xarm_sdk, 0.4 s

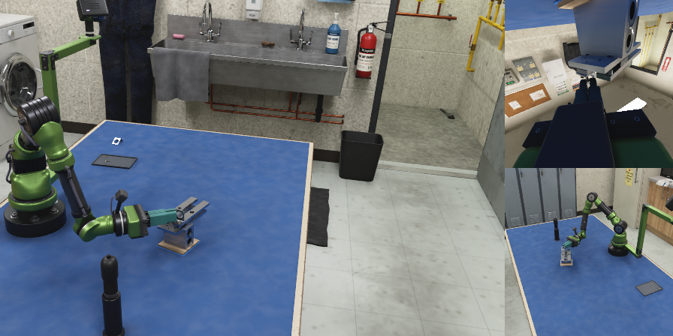R 434 -58 120, 87 50 0, -50 86 -6, 6. Camera 770 -1210 832, -10 90 -42, 99 14 6
arm.set_servo_cartesian([433.8, -57.6, 120.5, -86.4, 86.6, -56.4])
arm.set_gripper_position(54)

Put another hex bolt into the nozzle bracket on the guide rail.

arm.set_servo_cartesian([433.8, -56.6, 118.5, -86.5, 86.6, -56.5])
arm.set_gripper_position(0)
